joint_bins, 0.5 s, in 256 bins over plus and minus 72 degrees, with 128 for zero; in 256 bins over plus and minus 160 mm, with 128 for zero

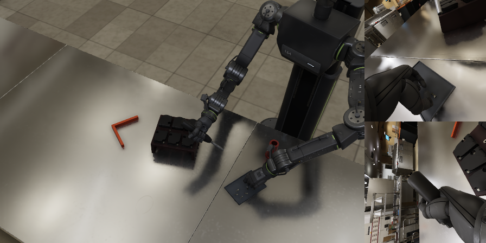R joints 37 4 -25 78 0 -33 150, 733 -47 225, 72 64 24, 62 -45 -65, 0, tips 30 55 85, 17 30 60, 4 28 60, -7 25 56, -18 25 53. L joints 80 35 -109 69 100 -35 6, 605 163 22, -23 -11 -97, -88 45 16, 3, tips 14 -28 91, 15 -51 92, 5 -36 62, -8 -34 55, -18 -32 50. Torso joints 691. Base. Camera 1361 515 1326, -45 -46 -76, -71 71 0

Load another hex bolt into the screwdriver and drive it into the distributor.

128 128 128 128 128 128 128 0 128 128 128 128 128 128 128 128 128 128 128 128 128 128 128 116 124 149 110 147 110 64 10 128 128 128 128 128 128 128 128 128 128 128 128 128 128 128 128 128 128 128
